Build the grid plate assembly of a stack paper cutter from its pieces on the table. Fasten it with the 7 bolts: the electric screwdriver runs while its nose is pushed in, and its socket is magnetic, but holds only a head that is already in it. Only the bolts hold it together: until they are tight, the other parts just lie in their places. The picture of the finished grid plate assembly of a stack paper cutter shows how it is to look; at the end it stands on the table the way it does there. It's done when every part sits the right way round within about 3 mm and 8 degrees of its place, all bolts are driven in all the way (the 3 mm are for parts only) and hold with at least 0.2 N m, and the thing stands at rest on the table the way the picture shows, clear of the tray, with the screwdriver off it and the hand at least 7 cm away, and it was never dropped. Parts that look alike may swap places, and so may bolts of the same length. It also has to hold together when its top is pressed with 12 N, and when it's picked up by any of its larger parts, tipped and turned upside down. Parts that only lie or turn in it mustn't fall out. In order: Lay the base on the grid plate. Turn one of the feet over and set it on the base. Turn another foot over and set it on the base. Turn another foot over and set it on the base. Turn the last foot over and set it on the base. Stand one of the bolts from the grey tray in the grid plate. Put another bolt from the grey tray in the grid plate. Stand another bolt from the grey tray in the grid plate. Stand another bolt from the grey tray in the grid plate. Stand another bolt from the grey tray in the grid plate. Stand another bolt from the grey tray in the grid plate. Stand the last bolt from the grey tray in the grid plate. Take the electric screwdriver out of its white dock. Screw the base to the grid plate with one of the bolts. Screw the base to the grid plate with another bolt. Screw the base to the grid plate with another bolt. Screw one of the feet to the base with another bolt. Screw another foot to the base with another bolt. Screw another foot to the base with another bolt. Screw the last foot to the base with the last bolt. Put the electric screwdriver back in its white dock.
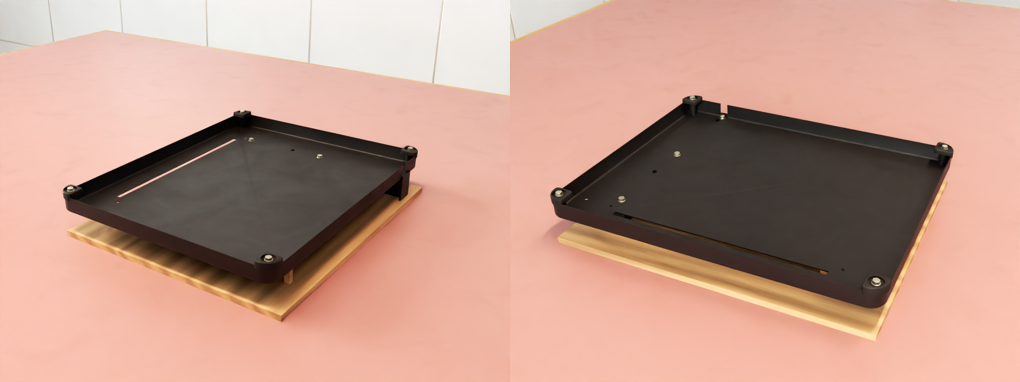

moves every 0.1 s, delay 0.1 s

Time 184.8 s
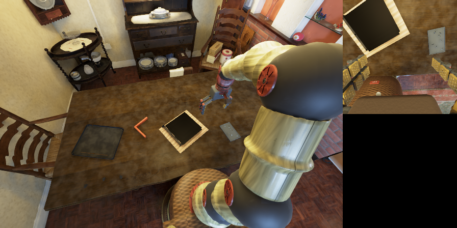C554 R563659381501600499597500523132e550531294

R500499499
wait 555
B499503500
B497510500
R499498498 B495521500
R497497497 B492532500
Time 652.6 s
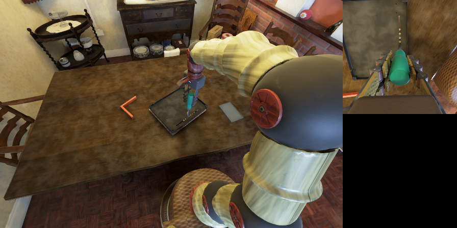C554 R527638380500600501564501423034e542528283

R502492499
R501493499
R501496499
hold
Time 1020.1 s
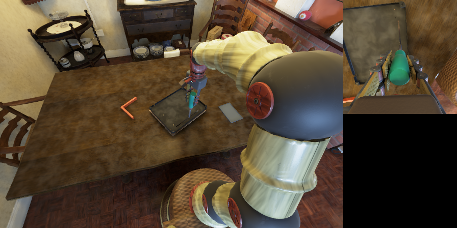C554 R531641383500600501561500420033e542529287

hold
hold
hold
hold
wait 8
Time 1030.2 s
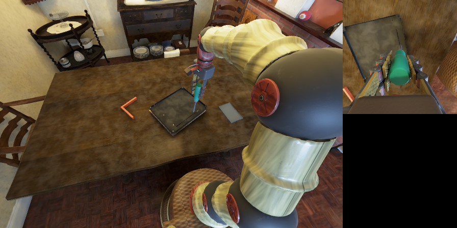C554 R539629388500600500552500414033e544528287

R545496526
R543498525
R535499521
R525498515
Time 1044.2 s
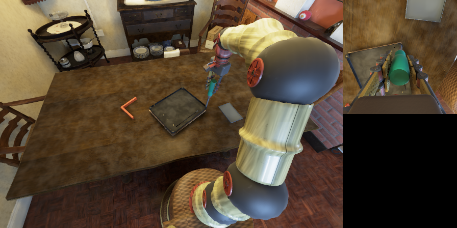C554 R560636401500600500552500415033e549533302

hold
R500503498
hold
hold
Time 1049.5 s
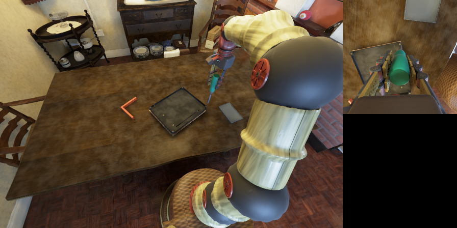C554 R560626400500600501552500415033e549531299

hold
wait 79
R500497499
R503492498
R507486498
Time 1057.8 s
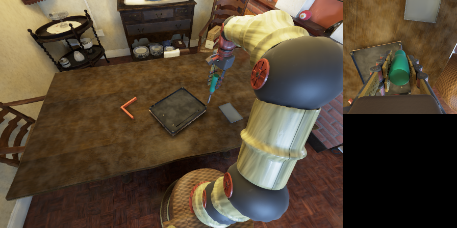C554 R560626400500600500552500415033e549531299

R518478495500501500500
R529474493
R542477491500502500500
R550485490
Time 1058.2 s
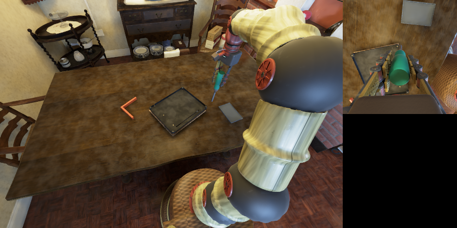C554 R567619399500600500551500414033e551530297

R552493491500502500500
R551497493
R551498492500502499500
R553497491
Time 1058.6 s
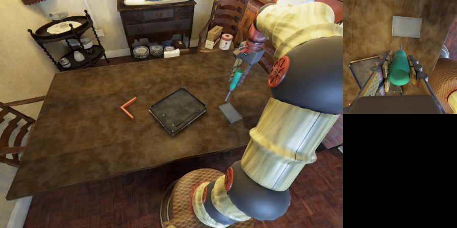C554 R587616396499600501549501413033e555530297

R555498490500501499500
R557499490500501499500
R557499490
R556498490
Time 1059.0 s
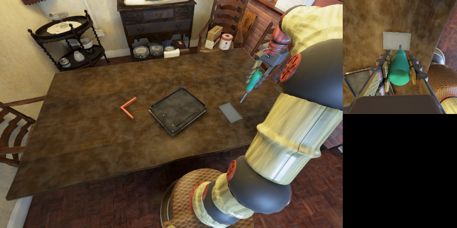C554 R610616393499600501548501412033e563532300

R555497491
R555497491
R554497491
R554497489
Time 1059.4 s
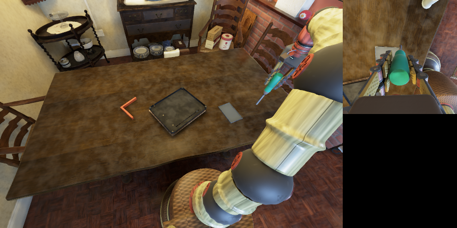C554 R633616390499600500548501412033e573535304

R553498489500499499500
R552499490
R552498490500498499500
R552497489
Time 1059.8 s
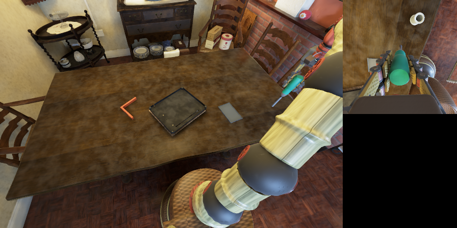C554 R652616386499600500548501412033e584541308

R551497490500498499500
R547497492500498499500
R535497493500498499500
R523496494
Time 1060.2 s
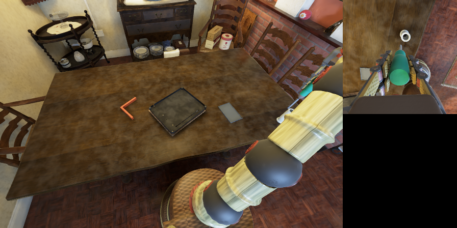C554 R675616383499600500551500414033e597549312

R510496496
hold
hold
R499498499
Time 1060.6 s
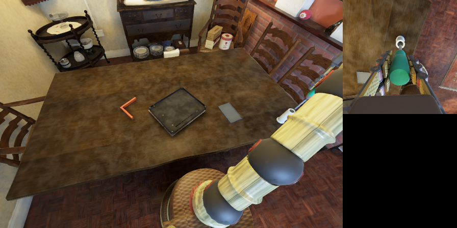C554 R682616382500600500552500414033e601552313

hold
hold
hold
hold
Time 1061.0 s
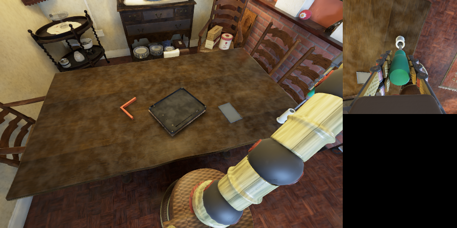C554 R682616382500600500552500414033e601552313

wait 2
R499499499
R499502499
R499509499
R499515498
R499522498
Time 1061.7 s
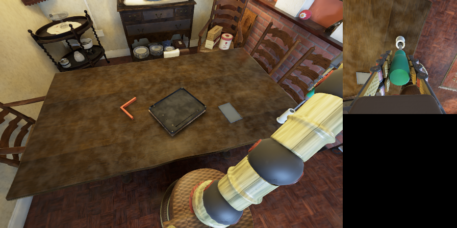C554 R682618382500600500552500414033e601552313

R499525498
R499529499
R499529500
R499529500
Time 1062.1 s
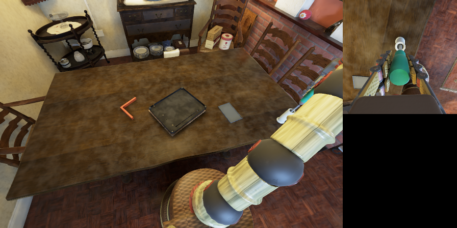C554 R682629382500600500552500414033e601553313

R500527499
R500522498
R500515498
R499507498
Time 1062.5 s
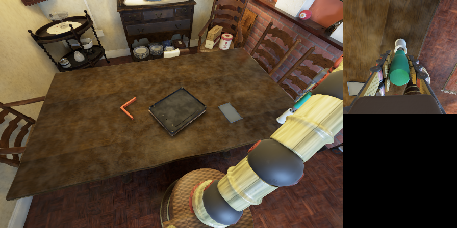C554 R682642382500600500552500414033e602556314

hold
R499498499
hold
hold
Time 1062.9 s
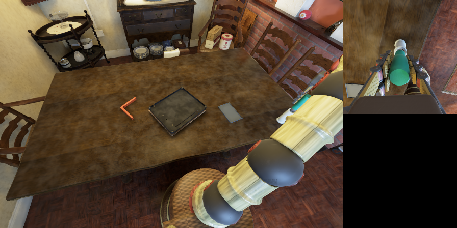C554 R682644382500600500552500414033e603556314

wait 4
R499499499
R499500499
R499502499
R499501498
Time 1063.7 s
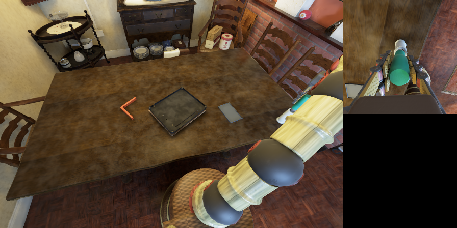C554 R682645382500600500552500414033e603556314

R499502498
R499502498
R499502498
R500502499
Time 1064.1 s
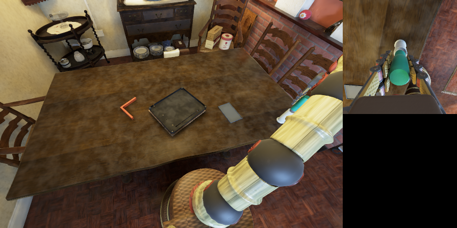C554 R682647382500600500552500414033e603556314

R500501499
R499497499
hold
hold
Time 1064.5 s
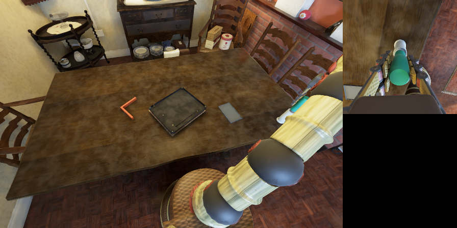C554 R682648382500600500552500414033e603557315

hold
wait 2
R499497499501500500519
R499498499
hold
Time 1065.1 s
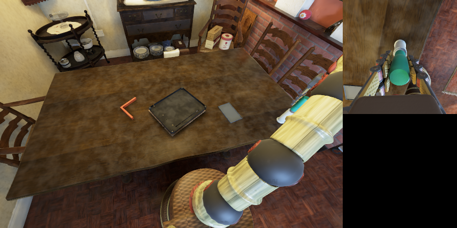C554 R682648382500600500552500414033e603557314

hold
hold
R500499499
hold
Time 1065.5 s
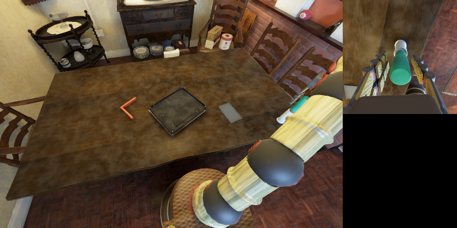C554 R682647382500600501552501414053e603556314

R499495499
R499490498
R499482498
R500475498
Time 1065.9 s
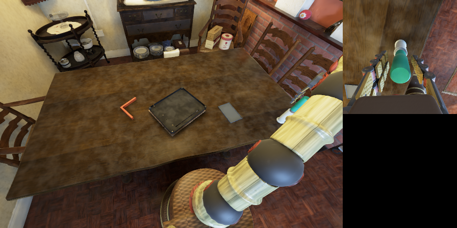C554 R682646382500600501552501414052e603556314

R500467498
R500462498
R500462498
R500464498
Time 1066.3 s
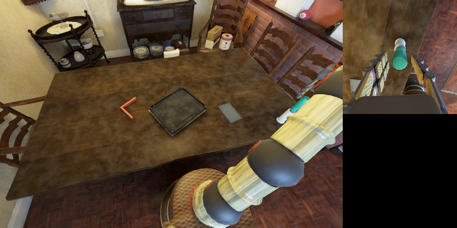C554 R683632382500600501552501414052e602554313

R500473498
R499480498
R499489498
R499494499
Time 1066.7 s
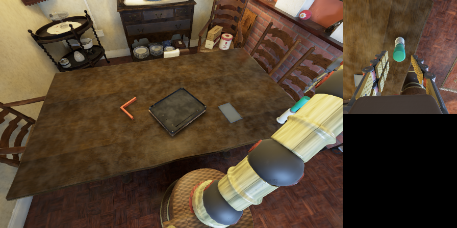C554 R683623381500600501552501414052e602553313

hold
hold
hold
hold
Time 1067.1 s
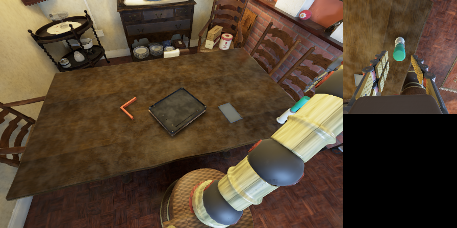C554 R683622381500600501552501414052e602553313

hold
hold
hold
hold
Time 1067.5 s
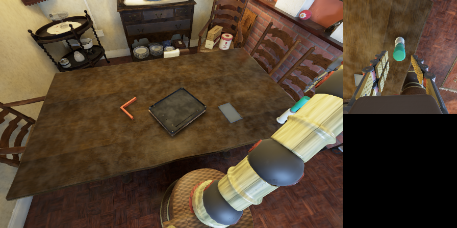C554 R683622381500600501552501414052e602553313

hold
hold
hold
hold
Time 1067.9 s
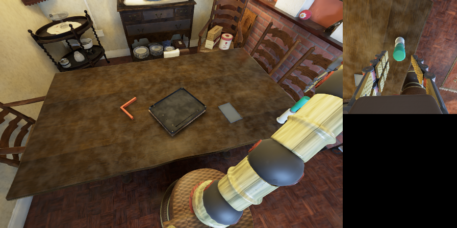C554 R683622381500600501552501414052e602553313

done
